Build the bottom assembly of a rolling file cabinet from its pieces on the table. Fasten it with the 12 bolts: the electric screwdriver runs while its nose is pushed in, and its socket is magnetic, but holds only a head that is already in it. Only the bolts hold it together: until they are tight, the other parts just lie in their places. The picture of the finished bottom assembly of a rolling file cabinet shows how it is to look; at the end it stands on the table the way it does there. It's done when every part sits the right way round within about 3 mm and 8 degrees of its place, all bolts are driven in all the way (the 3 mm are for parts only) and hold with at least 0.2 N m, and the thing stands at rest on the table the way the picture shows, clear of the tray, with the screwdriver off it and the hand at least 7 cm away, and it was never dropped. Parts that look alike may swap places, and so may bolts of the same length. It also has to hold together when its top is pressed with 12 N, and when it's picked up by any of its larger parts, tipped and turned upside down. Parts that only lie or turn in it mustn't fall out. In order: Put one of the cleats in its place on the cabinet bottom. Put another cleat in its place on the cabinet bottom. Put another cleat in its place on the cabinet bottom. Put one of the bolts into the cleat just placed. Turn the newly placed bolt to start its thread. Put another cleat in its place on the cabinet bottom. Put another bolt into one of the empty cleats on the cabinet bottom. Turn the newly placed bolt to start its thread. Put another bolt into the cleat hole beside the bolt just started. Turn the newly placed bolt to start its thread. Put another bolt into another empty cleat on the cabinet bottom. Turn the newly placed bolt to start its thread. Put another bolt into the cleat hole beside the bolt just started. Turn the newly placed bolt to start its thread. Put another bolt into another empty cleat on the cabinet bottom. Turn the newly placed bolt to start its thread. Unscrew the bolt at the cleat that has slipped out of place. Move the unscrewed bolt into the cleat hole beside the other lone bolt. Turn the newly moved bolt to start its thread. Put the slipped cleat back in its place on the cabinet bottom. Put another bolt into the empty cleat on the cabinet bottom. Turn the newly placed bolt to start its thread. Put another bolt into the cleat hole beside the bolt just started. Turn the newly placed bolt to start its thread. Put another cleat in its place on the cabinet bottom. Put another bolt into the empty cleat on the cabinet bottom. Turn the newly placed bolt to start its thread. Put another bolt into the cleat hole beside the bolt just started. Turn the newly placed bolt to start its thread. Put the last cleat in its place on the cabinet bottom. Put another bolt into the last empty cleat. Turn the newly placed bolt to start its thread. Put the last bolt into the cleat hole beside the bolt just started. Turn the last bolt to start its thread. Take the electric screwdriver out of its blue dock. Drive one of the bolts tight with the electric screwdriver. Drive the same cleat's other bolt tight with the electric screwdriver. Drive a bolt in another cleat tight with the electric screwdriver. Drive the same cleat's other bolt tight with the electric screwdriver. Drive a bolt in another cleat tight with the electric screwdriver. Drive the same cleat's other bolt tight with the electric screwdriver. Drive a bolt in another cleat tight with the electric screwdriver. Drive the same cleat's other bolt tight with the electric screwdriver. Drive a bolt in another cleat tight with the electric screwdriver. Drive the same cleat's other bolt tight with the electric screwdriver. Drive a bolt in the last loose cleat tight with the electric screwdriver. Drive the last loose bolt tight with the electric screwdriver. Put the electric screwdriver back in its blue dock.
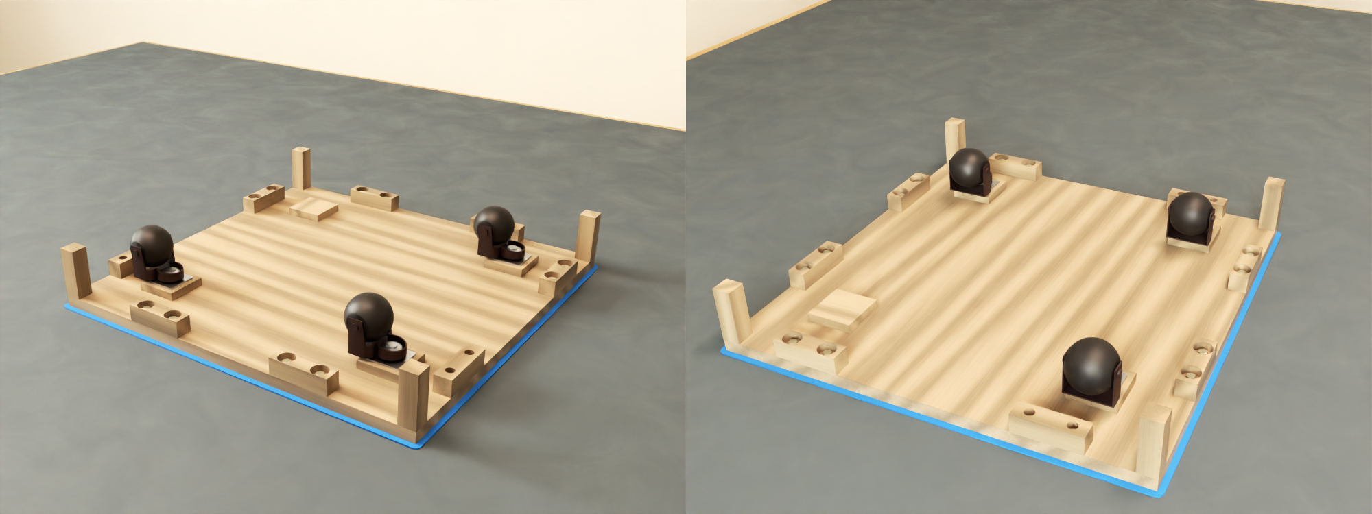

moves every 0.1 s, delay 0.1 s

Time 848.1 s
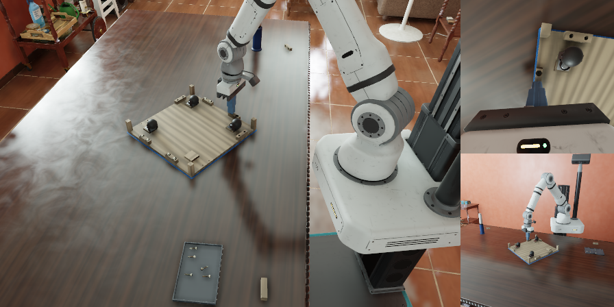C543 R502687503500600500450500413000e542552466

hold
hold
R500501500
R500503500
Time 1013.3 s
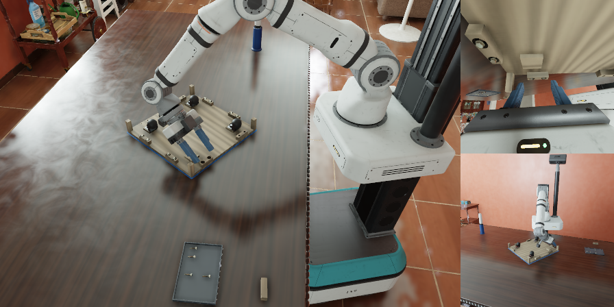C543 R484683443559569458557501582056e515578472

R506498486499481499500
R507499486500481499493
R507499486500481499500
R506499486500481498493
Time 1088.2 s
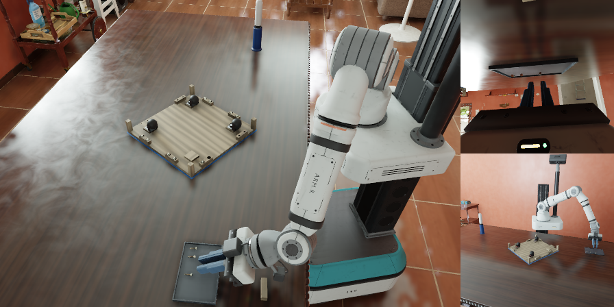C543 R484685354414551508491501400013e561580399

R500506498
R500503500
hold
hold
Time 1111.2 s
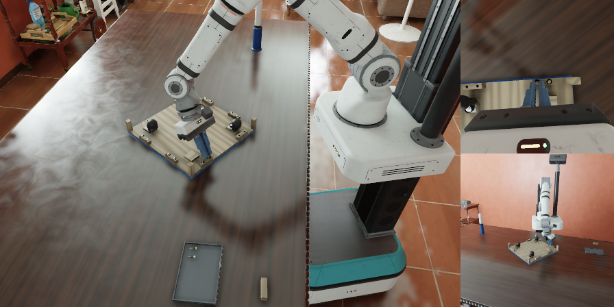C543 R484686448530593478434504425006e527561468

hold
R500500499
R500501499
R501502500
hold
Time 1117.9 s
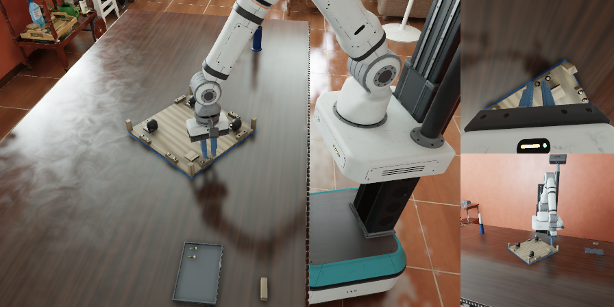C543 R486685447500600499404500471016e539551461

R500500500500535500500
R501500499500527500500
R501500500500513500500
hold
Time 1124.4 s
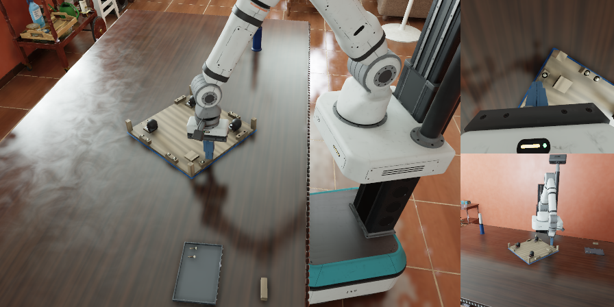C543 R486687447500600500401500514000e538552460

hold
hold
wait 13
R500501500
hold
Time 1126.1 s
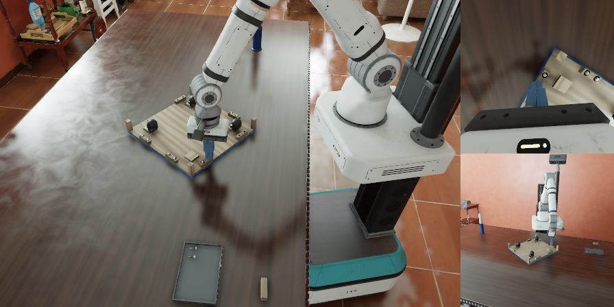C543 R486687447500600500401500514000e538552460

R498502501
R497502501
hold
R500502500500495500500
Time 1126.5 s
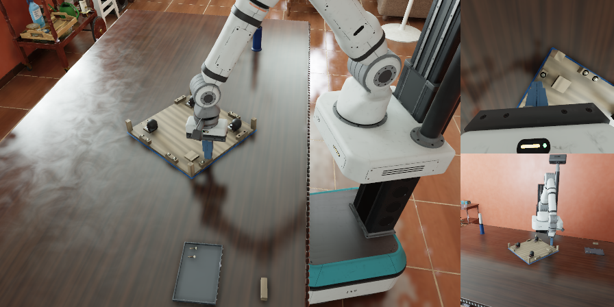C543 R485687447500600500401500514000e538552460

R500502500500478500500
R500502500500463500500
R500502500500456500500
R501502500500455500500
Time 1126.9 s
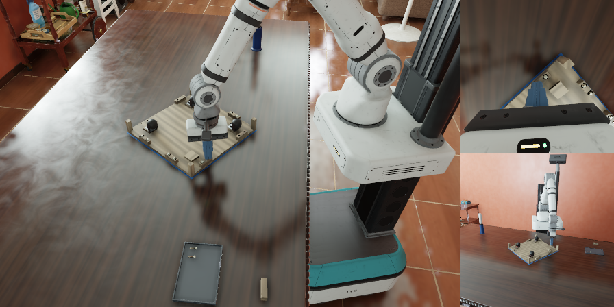C543 R485687447500600500405500469000e538552460

R501502500500454500500
R501502500500454500500
R500502500500455500500
R500502500500460500500
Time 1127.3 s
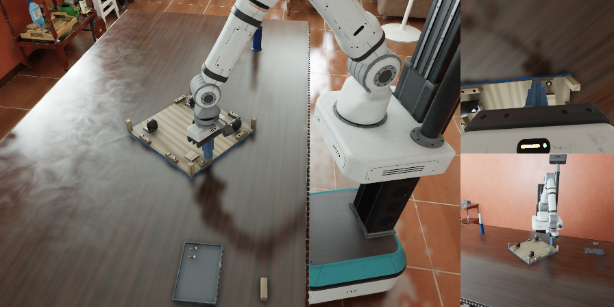C543 R485687447499600500445500417000e538552460

R501501501500477500500
R502501502500489500500
R501501502500485500500
R500501501500476499500
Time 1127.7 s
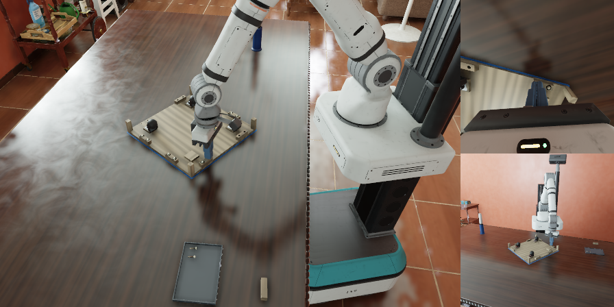C543 R485687447499600500471500404000e538552461

R500502501500473499500
R500502501500476500500
R500502500500486500500
R500502500500495500500
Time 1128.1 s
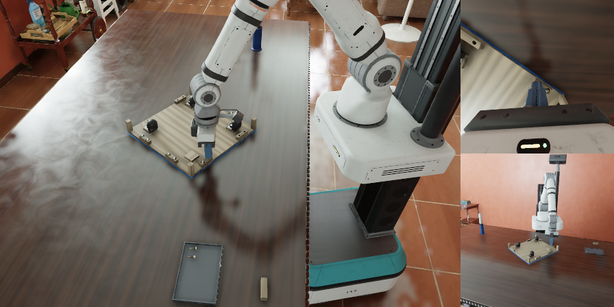C543 R485687447500600500502500400000e538552461

hold
hold
hold
hold
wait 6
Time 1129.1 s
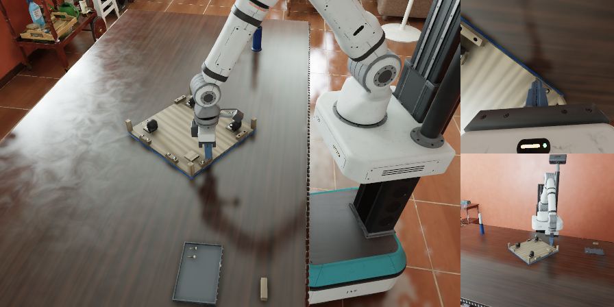C543 R485687447500600500504500400000e538552461

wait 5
R501502500500502500500
R501502499500520500500
R500502499500540500500
R500502500500550500500
R500502500500553500500
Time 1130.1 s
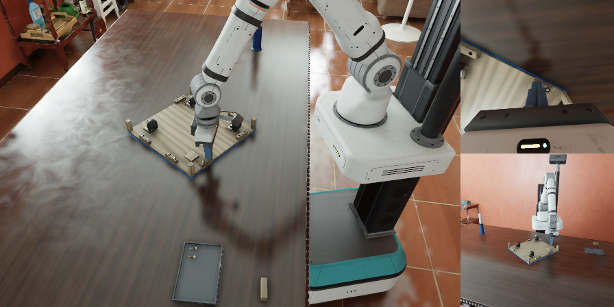C543 R485687447500600500467500406000e538552461

R500502501500554500500
R500502500500553500500
R500502500500553499500
R500502500500553499500
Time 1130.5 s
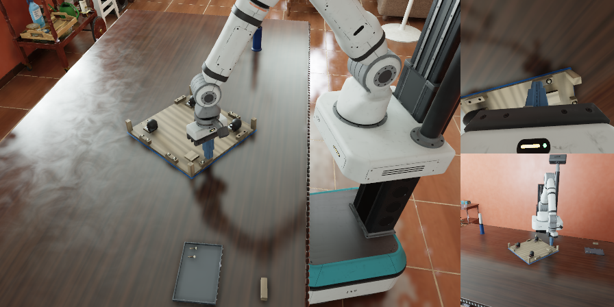C543 R485687447500600500410500456000e538552461

R500502501500554500500
R501502501500554500500
R501502500500553500500
R500502500500553500500
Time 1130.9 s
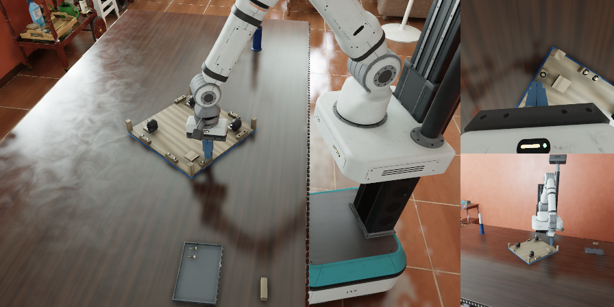C543 R486687448500600499405500532000e538552461

R500502500500553499500
R500502500500553499500
R500502500500553500500
R501502500500554500500
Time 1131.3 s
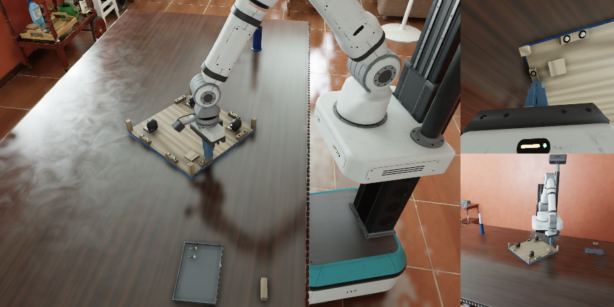C543 R486687447500600499454501589000e538552461

R501502500500554500500
R500502500500553500500
R500502500500553500500
R500502500500553500500
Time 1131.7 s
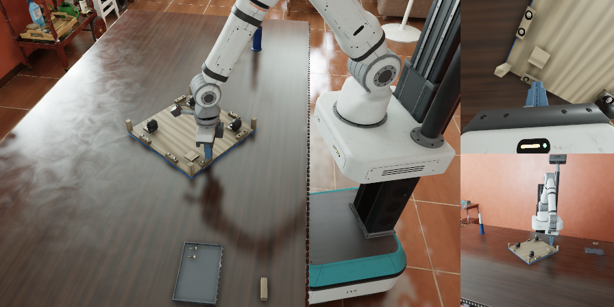C543 R486687447499600499530501595000e538552461

R500502500500553500500
R500502500500553500500
R500502500500554500500
R500502500500554500500
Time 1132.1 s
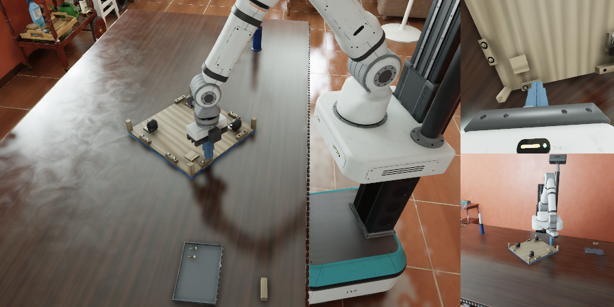C543 R486687447499600500583501555000e538552461

R500502500500553500500
R500502501500553500500
R500502501500553500500
R500502501500553500500
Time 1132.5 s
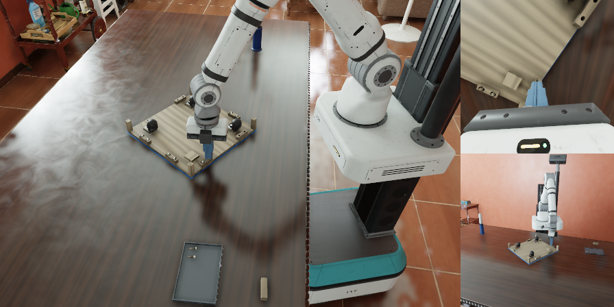C543 R486687447500600500596500471000e538552461

R500502501500554500500
R500502500500551500500
R500502500500534500500
R500502500501514500500
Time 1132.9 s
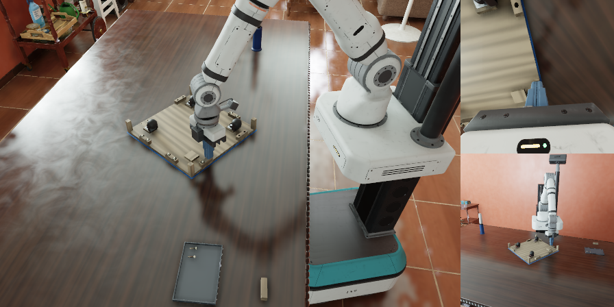C543 R485687447500600500558500418000e538552461

hold
hold
hold
hold
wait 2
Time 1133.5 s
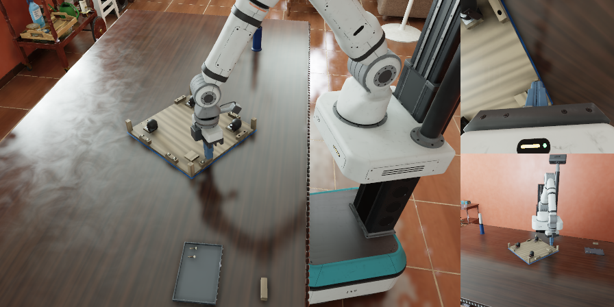C543 R485687447500600500547500412000e538552461

hold
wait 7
R500500501
R500499501500500500514
hold
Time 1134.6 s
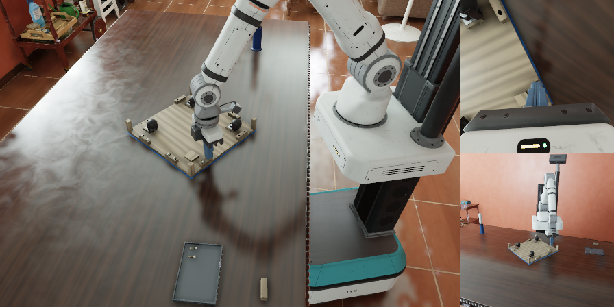C543 R485687447500600500547500412000e538552461

hold
R500499500
hold
R501501500
R501503500
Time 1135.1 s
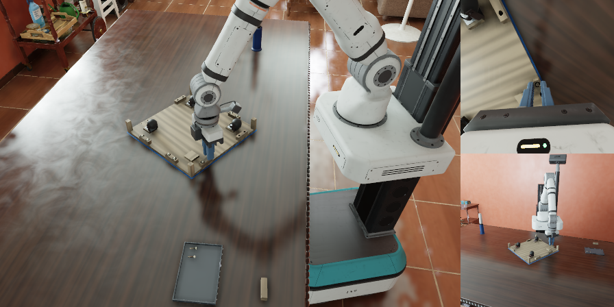C543 R485687447500600500547500412014e538552461

R500503500
hold
hold
R501500500500500500495
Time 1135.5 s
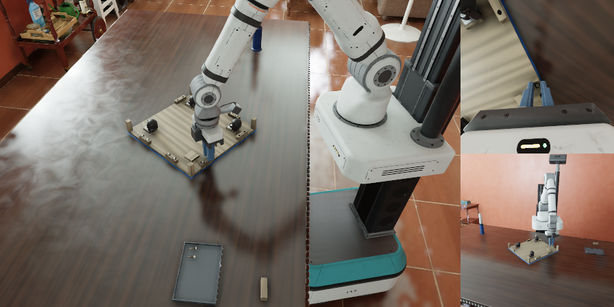C543 R485688447500600500547500412014e537552461

hold
R500500500500500500496
R500500500500500500497
R500500500
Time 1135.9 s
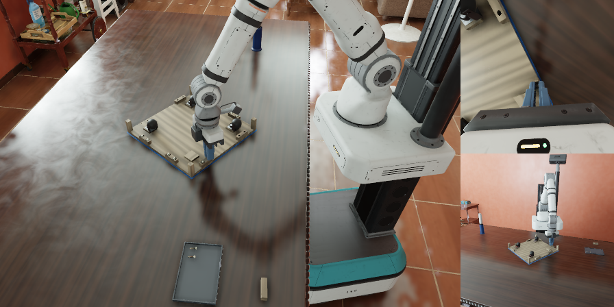C543 R486688447500600500547500412006e537552461

hold
R500500500500500500497
R500500500500500500504
hold
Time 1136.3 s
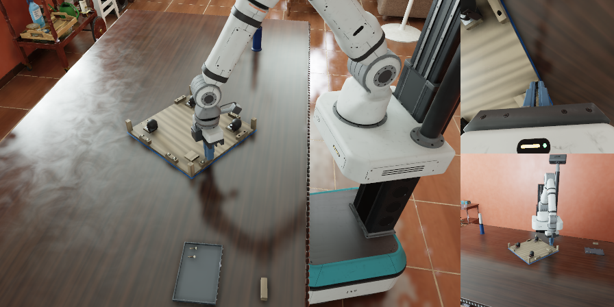C543 R486688447500600500547500412005e537552461

hold
hold
hold
hold
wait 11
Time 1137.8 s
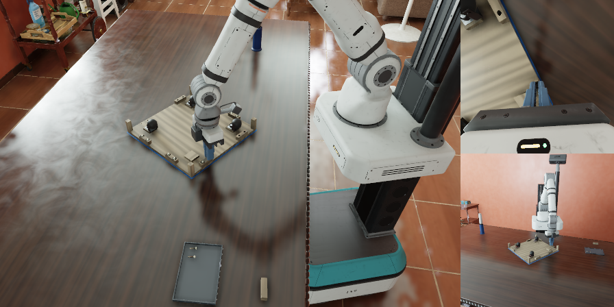C543 R486688447500600500547500412005e537552460

hold
R499499500
hold
R499498500
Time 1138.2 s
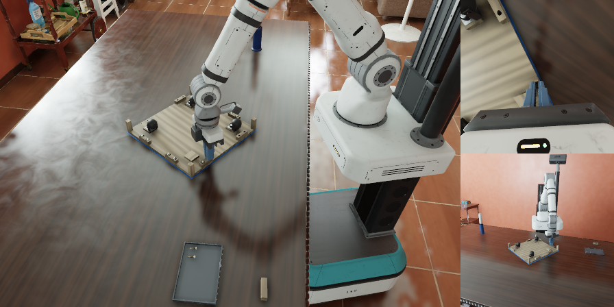C543 R486688447500600500547500412005e537552461

hold
R500500500
hold
hold
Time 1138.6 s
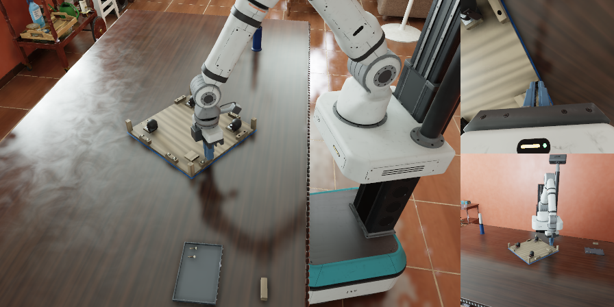C543 R486688447500600500547500412005e537552461

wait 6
R500500500
hold
hold
hold
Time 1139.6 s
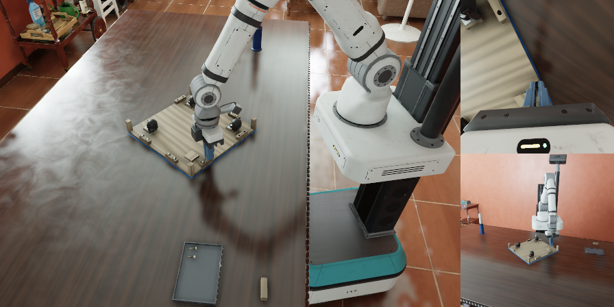C543 R486688447500600500547500412005e537552460

hold
R500500500500500500515
R500500500500500500508
hold
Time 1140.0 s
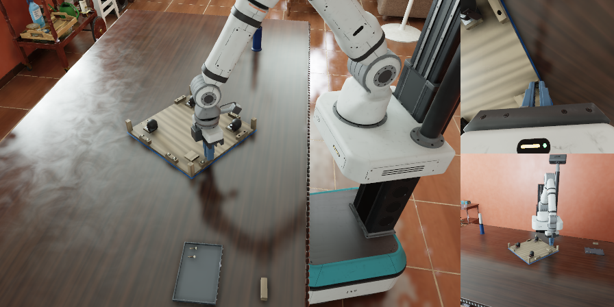C543 R485688447500600500547500412017e537552460

hold
hold
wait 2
R500498500
R500496500
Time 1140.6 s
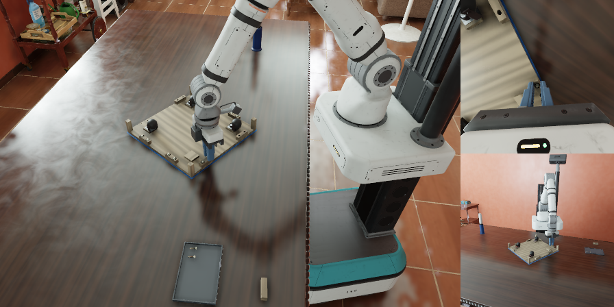C543 R485688447500600500547500412013e537552460

R500495500
R500495500
R500494500
R500495500500496500500
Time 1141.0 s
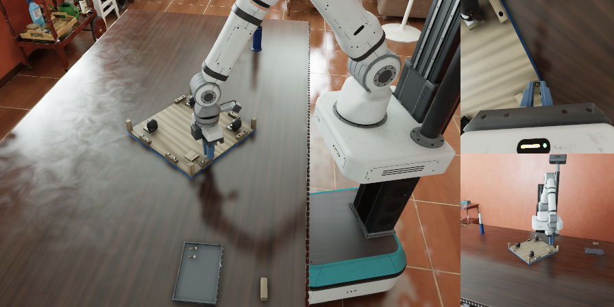C543 R485686447500600500547500412013e539551461

R500497500500478500500
R500500499500460500500
R500500499500452500500
R500500500500450500500
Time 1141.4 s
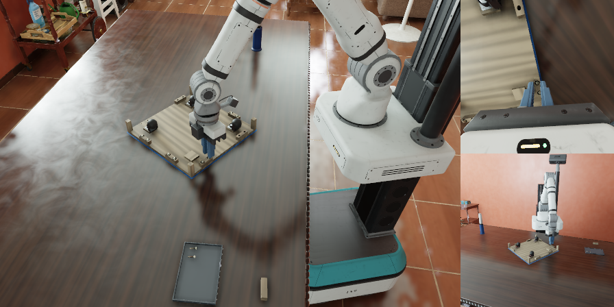C543 R485685446499600500578501437013e539551461

R500499501499450500500
R500500501499450500500
R500500500500450500500
R500500500500450500500
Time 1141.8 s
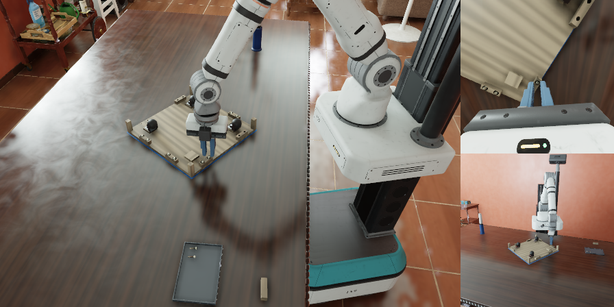C543 R486685447499600499600501506013e539551461

R500499500500451500500
R500499501500451500500
R500500500500450500500
R500500500500455500500
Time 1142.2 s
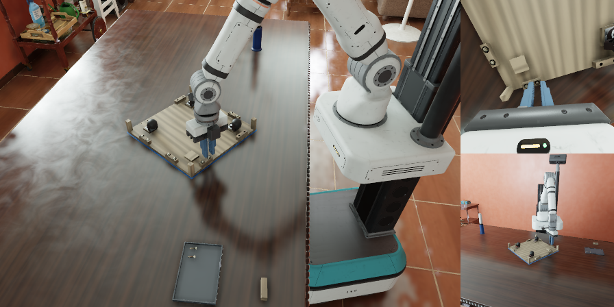C543 R486685447499600499570501571013e539551461

R500500500500473500500
R501500500500490500500
hold
hold
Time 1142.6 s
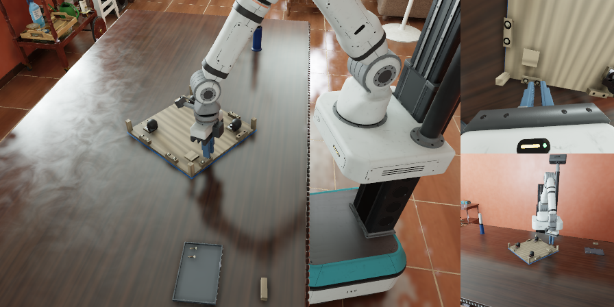C543 R486685447500600499542501591013e539551461

hold
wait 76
R500498498
R502495494501500501500
R505494487501499503540
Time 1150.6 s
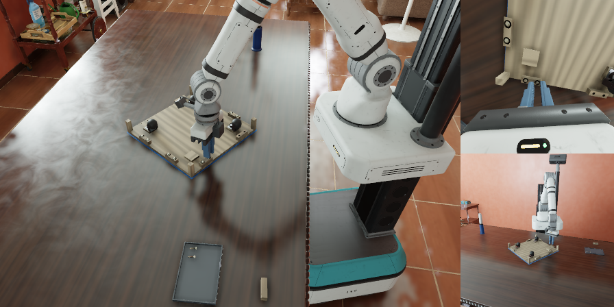C543 R486685447500600499542501591013e539551461

R508496480502497505540
R511497472503496506540
R514497464503496507540
R516497457503495509533
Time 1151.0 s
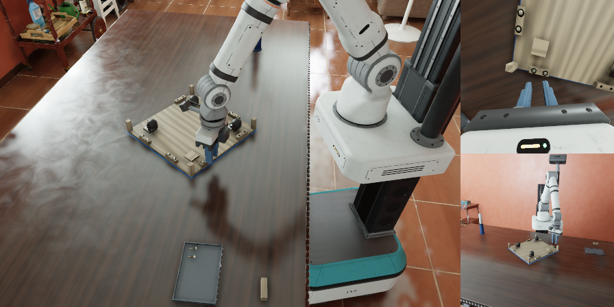C543 R490683436492600503538501592031e546548453

R517497454504495510500
R518498452504495510500
R518499452503495510500
R518499452502494510500
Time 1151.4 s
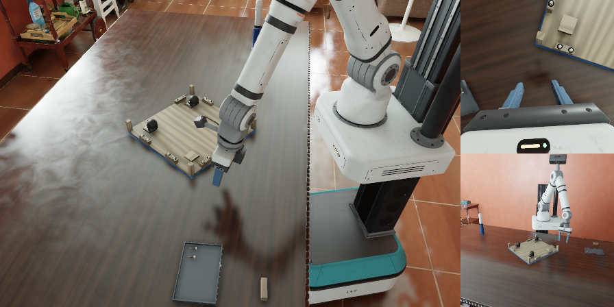C543 R496682419479598507532500595060e552547444

R517499451502494511500
R517499450503495511500
R517500450502495511500
R517500450502494511500
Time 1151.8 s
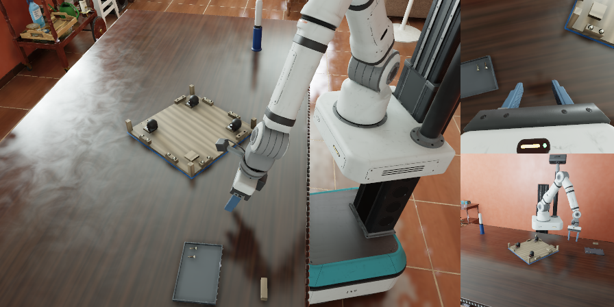C543 R505682396462592509523500597060e562550428

R517500450502494511500
R518501450502495510500
R518500450501494510500
R517499451501494511500
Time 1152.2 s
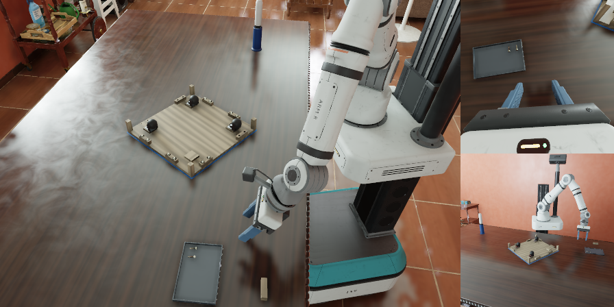C543 R512682374447585508515500599060e570556414

R516499452501495511500
R514500456501495509500
R512501463500495508500
R510503471500496507500
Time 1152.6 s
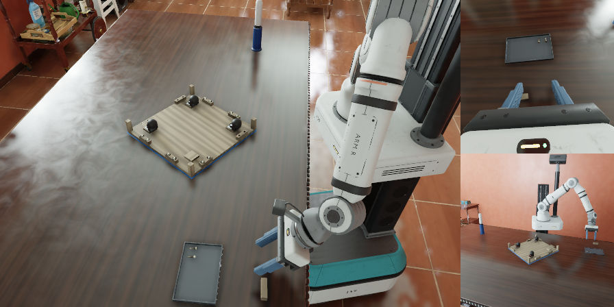C543 R519682354435576505507500600060e577564404

R509505477500497505500
R506507484500498503500
R504507492500499502500
R501506498
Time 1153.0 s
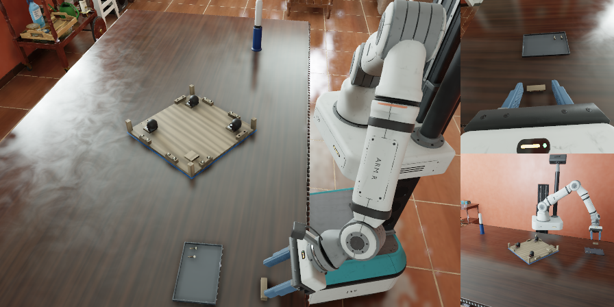C543 R522684346430572502504500600060e579568400

R500503499
hold
hold
hold
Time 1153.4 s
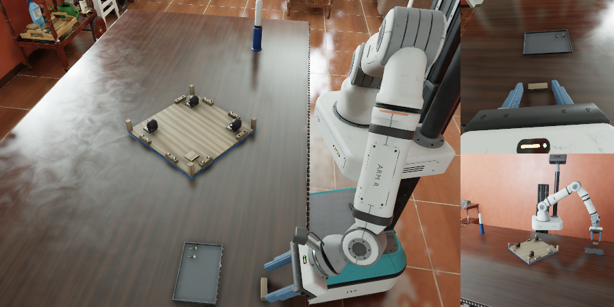C543 R522685345430571502504500600060e579570398

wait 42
R500501501
R499505501
R499509501
R499512500500499500500
R499512500
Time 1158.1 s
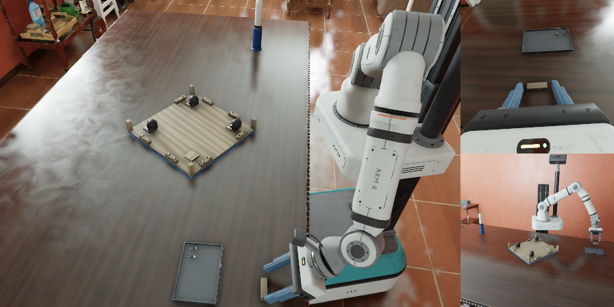C543 R522689346429571502503500600060e579572397

R499510500
R500506500
R500502500
hold
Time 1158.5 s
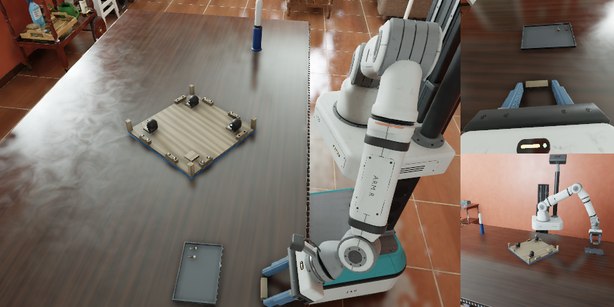C543 R522692346429571502503500600060e578574396

R500500500499500500493
hold
R500500500500500500500
R500500500501500500493
